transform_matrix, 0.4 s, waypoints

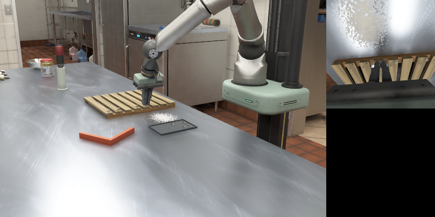R 543 -42 47, 1 -28 -96, 100 1 0, 6. Base. Camera 1164 1213 455, -46 -83 -30, -87 49 0
matrix: -0.013 1.000 0.007 0.543 0.961 0.015 -0.277 -0.042 -0.277 0.003 -0.961 0.047; gripper: 0.006
base: 0.000 0.000 0.000

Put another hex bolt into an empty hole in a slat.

matrix: -0.013 1.000 0.005 0.544 0.914 0.014 -0.405 -0.040 -0.405 -0.001 -0.914 0.044; gripper: 0.000
